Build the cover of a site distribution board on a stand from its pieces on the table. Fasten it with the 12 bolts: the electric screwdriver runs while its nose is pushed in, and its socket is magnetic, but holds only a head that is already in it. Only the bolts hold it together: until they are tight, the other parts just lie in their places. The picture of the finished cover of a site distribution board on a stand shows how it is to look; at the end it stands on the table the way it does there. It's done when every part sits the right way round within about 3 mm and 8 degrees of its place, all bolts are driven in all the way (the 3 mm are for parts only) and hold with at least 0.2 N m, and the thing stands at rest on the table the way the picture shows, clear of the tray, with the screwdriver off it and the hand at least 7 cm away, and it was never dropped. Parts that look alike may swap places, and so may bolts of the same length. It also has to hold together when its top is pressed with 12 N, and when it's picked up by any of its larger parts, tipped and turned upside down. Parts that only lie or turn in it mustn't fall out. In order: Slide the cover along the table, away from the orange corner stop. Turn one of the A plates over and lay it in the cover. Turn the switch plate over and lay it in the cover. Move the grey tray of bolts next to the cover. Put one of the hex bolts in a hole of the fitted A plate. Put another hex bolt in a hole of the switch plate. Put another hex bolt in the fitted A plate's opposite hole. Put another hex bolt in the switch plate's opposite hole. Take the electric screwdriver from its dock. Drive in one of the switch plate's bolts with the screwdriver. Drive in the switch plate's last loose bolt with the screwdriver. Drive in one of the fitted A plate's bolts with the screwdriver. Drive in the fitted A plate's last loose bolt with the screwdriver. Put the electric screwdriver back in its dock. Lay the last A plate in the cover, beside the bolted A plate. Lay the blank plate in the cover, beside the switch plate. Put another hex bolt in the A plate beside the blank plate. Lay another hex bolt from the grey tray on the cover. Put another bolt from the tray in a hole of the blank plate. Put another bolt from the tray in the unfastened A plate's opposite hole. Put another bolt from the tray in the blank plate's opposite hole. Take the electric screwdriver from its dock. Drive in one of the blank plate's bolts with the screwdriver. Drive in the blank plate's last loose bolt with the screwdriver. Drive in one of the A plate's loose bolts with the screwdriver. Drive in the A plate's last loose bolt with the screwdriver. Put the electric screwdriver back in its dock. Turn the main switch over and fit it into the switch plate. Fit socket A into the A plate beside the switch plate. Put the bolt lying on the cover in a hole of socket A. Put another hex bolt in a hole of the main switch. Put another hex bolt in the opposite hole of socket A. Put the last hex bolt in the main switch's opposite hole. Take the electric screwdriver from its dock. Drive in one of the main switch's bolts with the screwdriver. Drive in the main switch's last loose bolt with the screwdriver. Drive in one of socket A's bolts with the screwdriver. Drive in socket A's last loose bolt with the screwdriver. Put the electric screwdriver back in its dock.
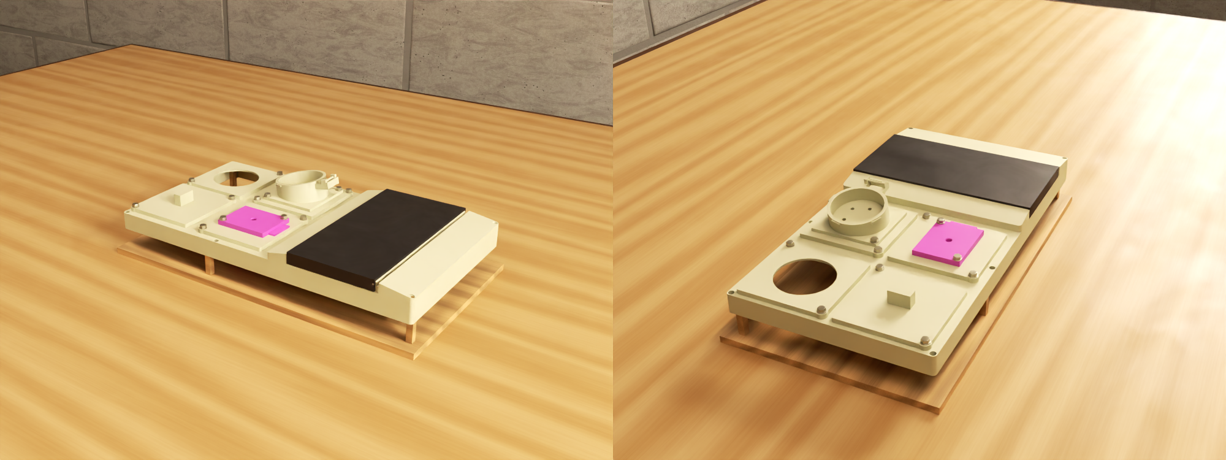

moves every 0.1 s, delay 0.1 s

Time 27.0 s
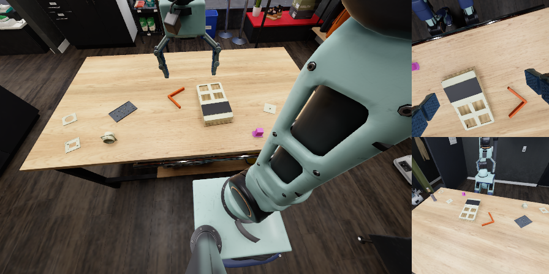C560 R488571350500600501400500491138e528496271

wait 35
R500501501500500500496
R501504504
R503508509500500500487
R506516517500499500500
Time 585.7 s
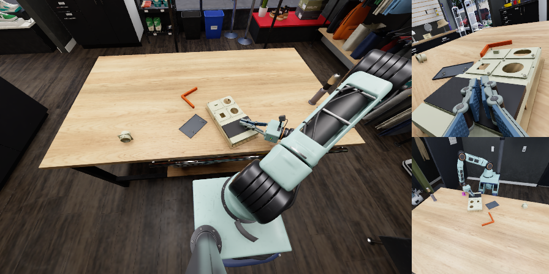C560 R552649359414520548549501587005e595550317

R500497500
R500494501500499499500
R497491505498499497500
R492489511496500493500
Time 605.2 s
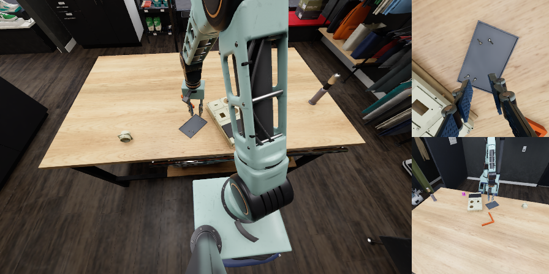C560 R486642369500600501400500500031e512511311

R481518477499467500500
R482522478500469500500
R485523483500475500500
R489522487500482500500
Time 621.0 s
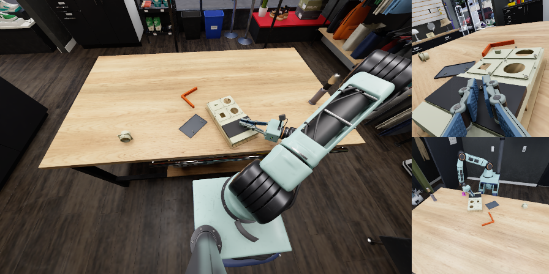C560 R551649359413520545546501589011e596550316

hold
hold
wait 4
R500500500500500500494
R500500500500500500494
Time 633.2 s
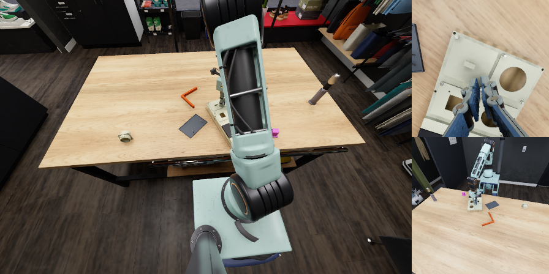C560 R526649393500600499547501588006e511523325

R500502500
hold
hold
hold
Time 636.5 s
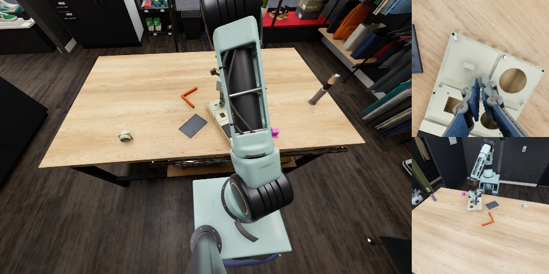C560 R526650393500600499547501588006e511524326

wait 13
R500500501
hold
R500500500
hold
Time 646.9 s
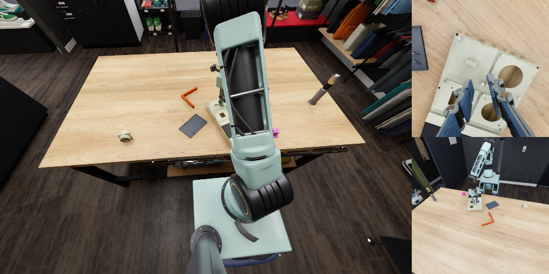C560 R525644393500600499547501588026e512521323

hold
hold
hold
hold
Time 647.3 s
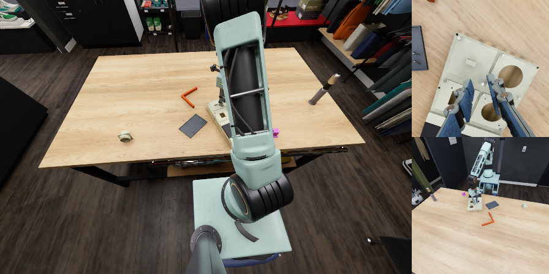C560 R525644393501600499547501588026e512521323

hold
hold
hold
hold
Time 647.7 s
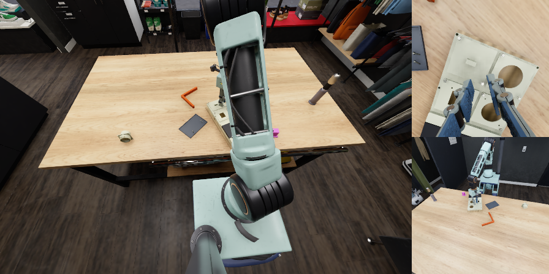C560 R525644393501600499547501588026e512521323

hold
hold
hold
hold
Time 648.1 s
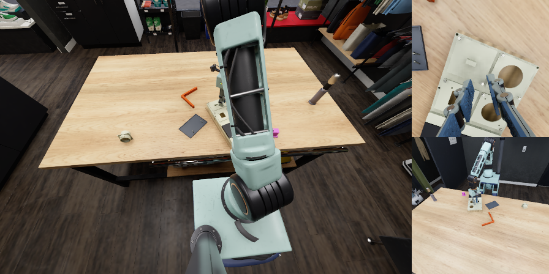C560 R525644393500600499547501588026e512521323

hold
hold
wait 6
R500498500
R500495500500499500504
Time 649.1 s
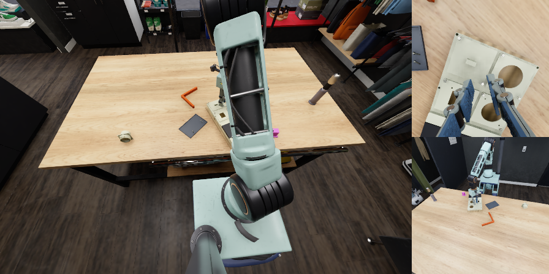C560 R525644393500600499547501588026e512521323

R502491500500498500500
R506487499500496500508
R515487498500490500500
R525490496500483500507
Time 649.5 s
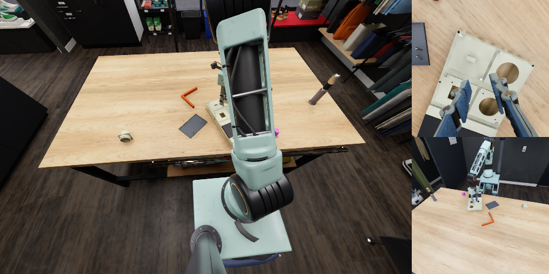C560 R526641393501600499544501590035e513520322

R534494496500476500500
R540498495500472500508
R543499494500470500500
R543498493500470500508
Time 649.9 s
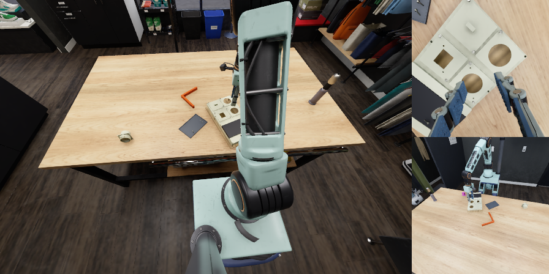C560 R540638391501600499512500599052e522517321

R543498493500470500500
R544499494500470500506
R544499494500469500500
R542499494500469499500
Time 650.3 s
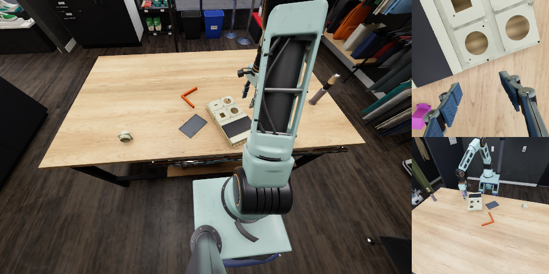C560 R562637388500600500461500592067e534516321

R542499494500470499500
R543500493500470500503
R540500493500471500500
R536499495500473500500
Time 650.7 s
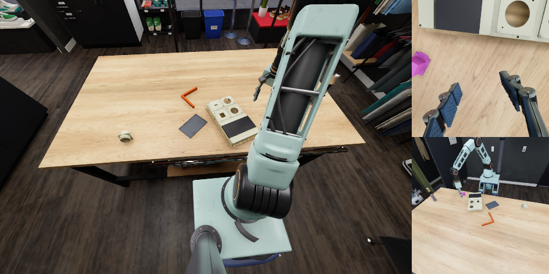C560 R578637386500600500428500569070e546516320

R527500496500480500500
R519500498500487499500
R508499499500494499500
R502499500500498500500
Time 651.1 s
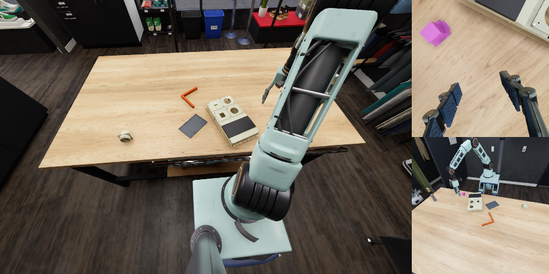C560 R590637384500600500409500542070e554518319

hold
hold
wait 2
B500499500
B500497500
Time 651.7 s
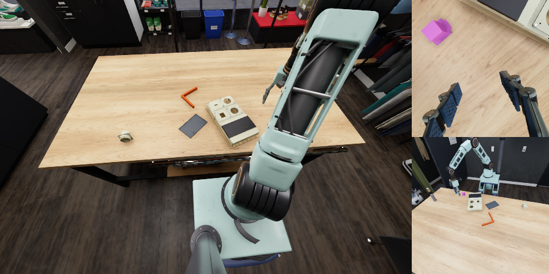C560 R590637384500600500409500541070e555518319

B500492500
B500488500
B500484501
B500480501
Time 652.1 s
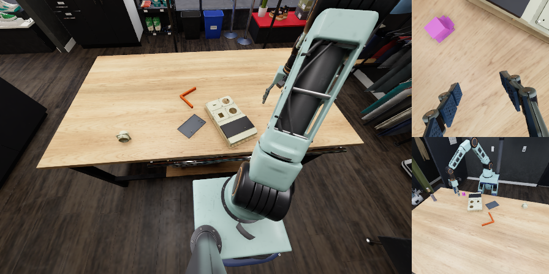C560 R591636384500600500409500541070e556518319

B500476501
B500472501
B500470501
B500468501
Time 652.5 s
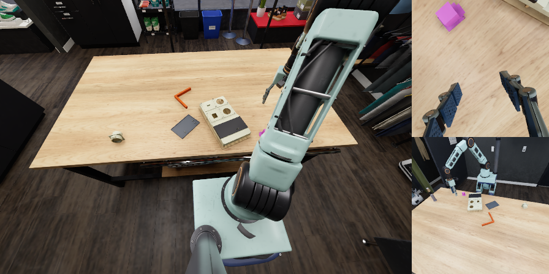C560 R590637384500600500409500541070e555518319

B500466501
B500464501
B500464501
B500463502
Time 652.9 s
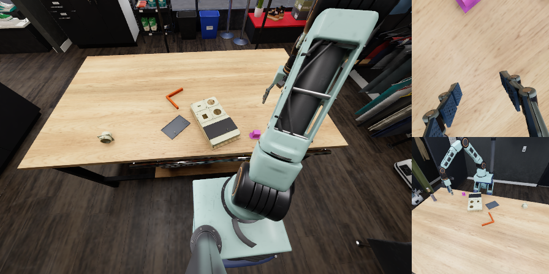C560 R590637384500600500409500541070e554518319

B500462502
B500462501
B500463501
B500464501
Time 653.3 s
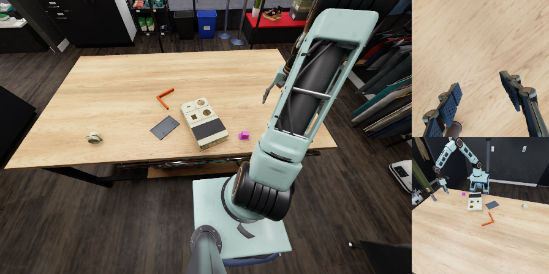C560 R590637384500600500409500541070e555518319

B500466501
B500469501
B500472501
B500475501
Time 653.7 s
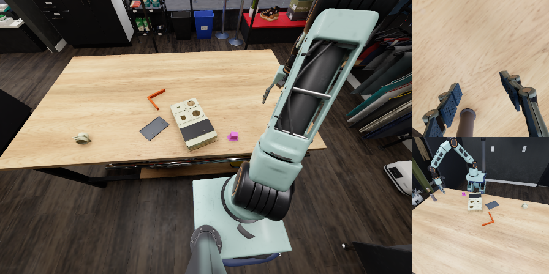C560 R590637384500600500409500541070e554518319

B500479501
B500482501
B500486501
B500490500
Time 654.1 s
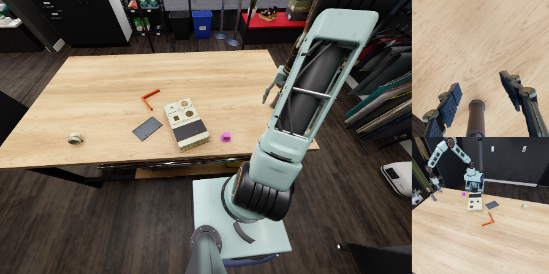C560 R590637384500600500409500541070e555518319

B500494500
hold
hold
hold
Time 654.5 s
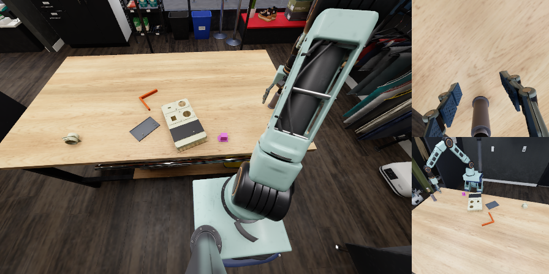C560 R590637384500600500409500541070e554518319

hold
hold
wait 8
R500495500
R500489501
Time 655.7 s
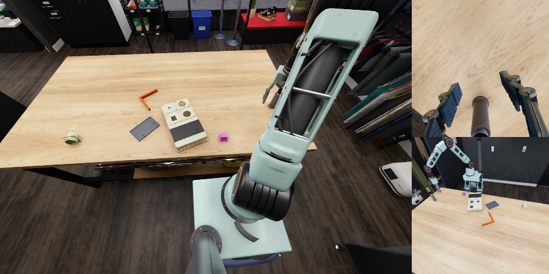C560 R590637384500600500409500541070e555518319

R501477503
R503465504
R503457504
R503453503
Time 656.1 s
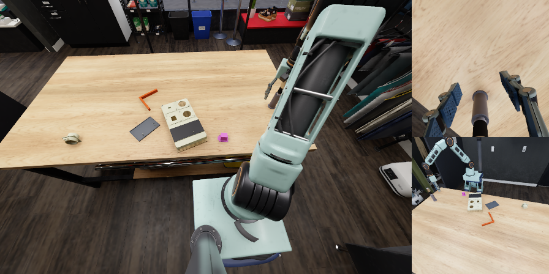C560 R591629385500600500409500541070e553515316

R502454503
R503455504
R505454506
R507455507
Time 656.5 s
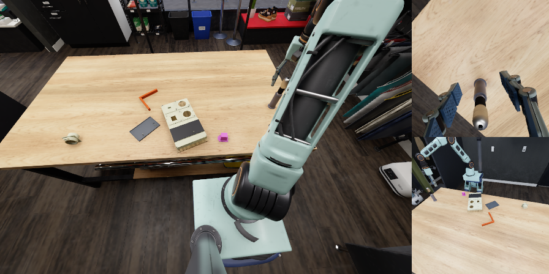C560 R592607386500600501409500542070e552512312

R509463511
R511475516
R514489523500501500500
R516502527
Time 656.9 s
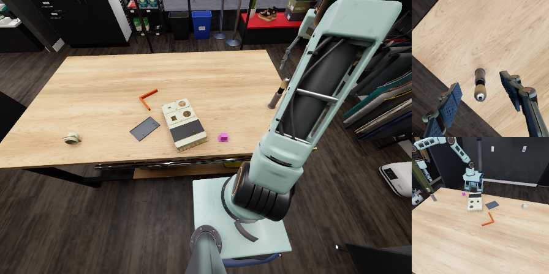C560 R595591390500600501409500542070e554514314

R515517525
R511530519
R508534514
R507531512500501500500
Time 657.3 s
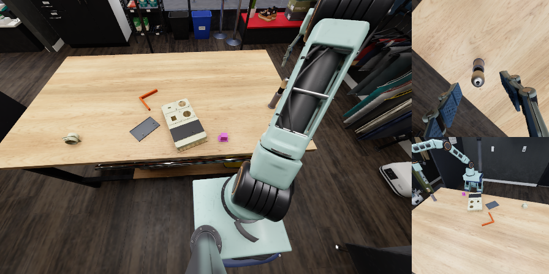C560 R602596401500600500409500542070e559524324

R507521510
R506512509
R503504505
hold
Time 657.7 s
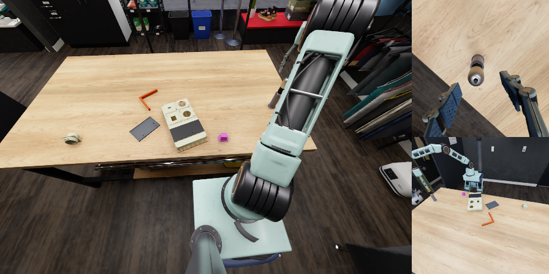C560 R605605405500600500410500543070e562531329

hold
hold
hold
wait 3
R500501500
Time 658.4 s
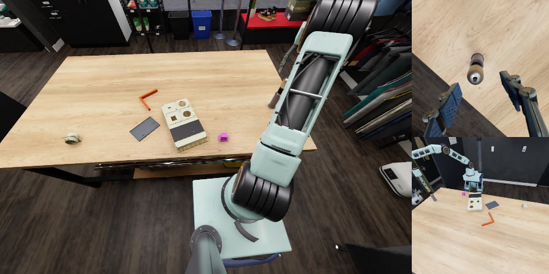C560 R605605406500600500410500543070e562531329

R501506499
R502512497500500500503
R504519495
R505524495500500499492
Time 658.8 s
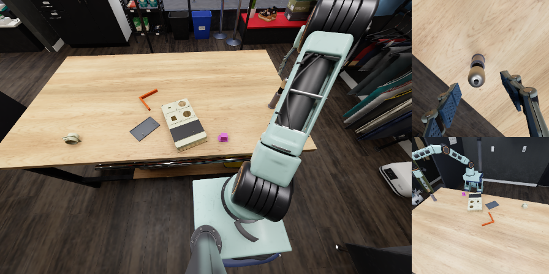C560 R606608406500600500410500543072e563531329

R503530497
R501533499500500500487
R500534500
R500531500501500500497
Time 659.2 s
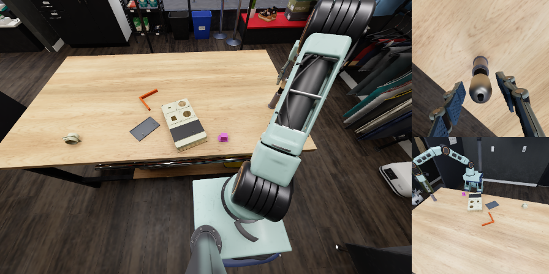C560 R607621404501600500410500543057e563532330

R499528500
R499523500
R499515500
R499508500
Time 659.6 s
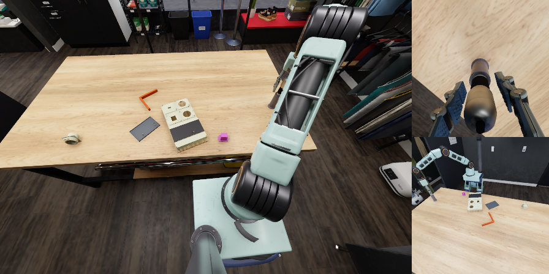C560 R606634404500600501410500543054e564535331

hold
R500501500
R500500500500500500503
hold
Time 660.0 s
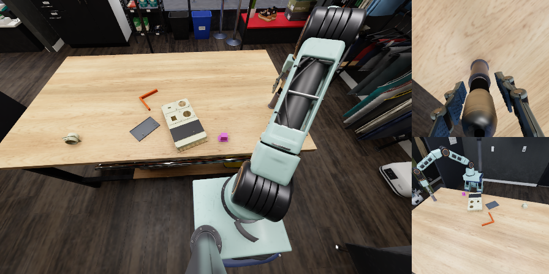C560 R606635404500600501410500543054e564536332

R500500500500500500495
hold
hold
hold
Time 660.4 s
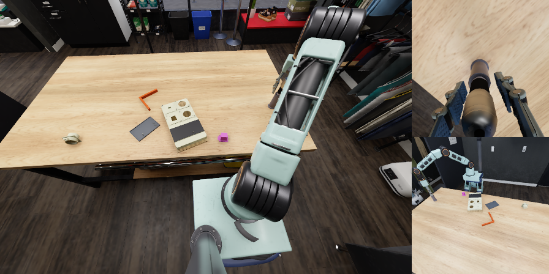C560 R606635404500600501410500543053e564536332

hold
hold
R500500500500500500468
hold
hold
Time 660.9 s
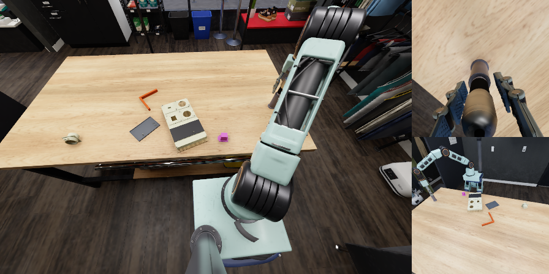C560 R606635404500600501410500543043e564536332

R500500500
hold
hold
hold
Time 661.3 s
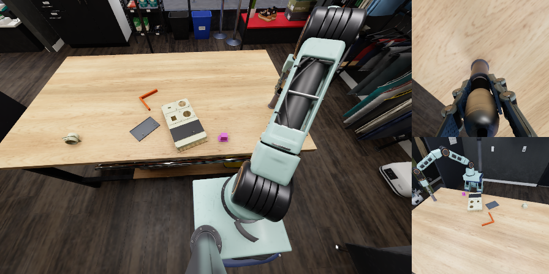C560 R606635404500600501410500543031e564536332

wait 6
R500495500
R500488501
R500475501
R501465500
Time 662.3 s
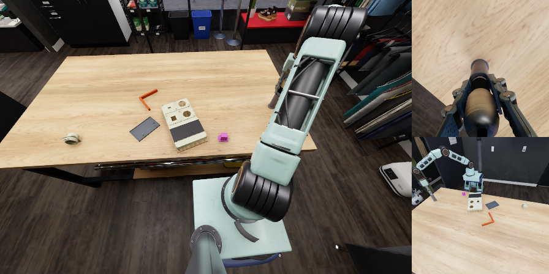C560 R606633404500600501410500543031e564535331

R501460500
R500461500
R497464500499499500500
R492467498499497500500
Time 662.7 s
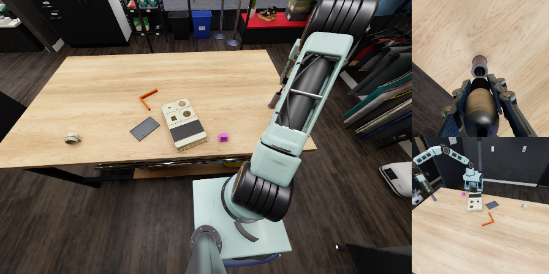C560 R607620404501600501410500543031e563531329

R478479497500494500500
R464489497500490500500
R455498496500487500500
R452502495500487500500
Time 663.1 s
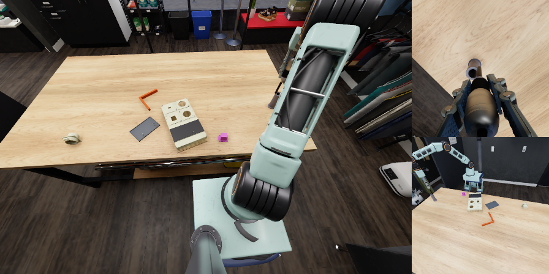C560 R597608403501600501406500535031e558525325

R452504495500486500500
R451503495500486500500
R452503494499486501500
R451503493499486501500
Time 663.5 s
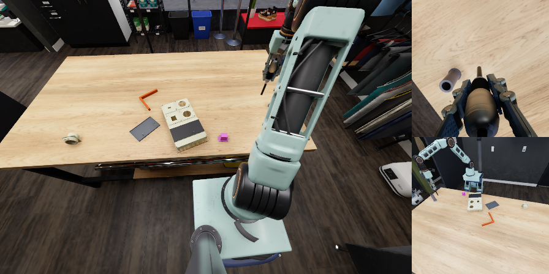C560 R577610401501600501401501514031e548517320

R452504494500486500500
R452504494500486500500
R451503494499486500500
R451503494500486501500
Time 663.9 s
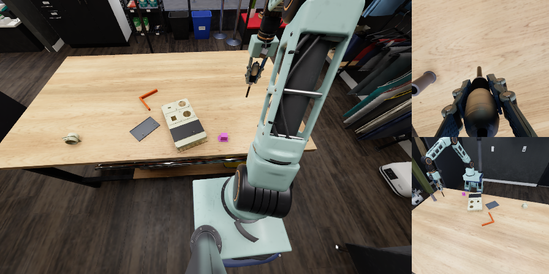C560 R555612398501600501400501493031e541512316

R450503493500486501500
R449503493500486500500
R449502494500486500500
R449502495499486501500
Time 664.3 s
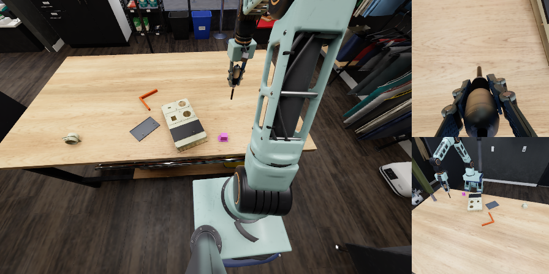C560 R536613396500600501403501474031e534510313

R451502495499486501500
R453503494500486500500
R454503493500487500500
R452504492500486501500
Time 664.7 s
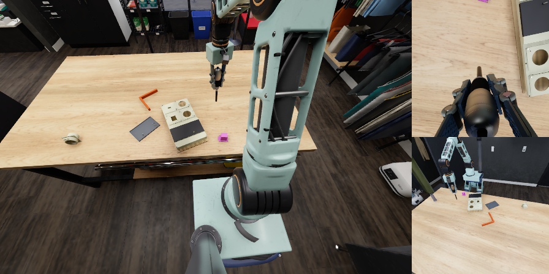C560 R514615393500600500411500454031e528510313

R452504493500486501500
R451503494500486501500
R450503495500486500500
R451504495501486500500
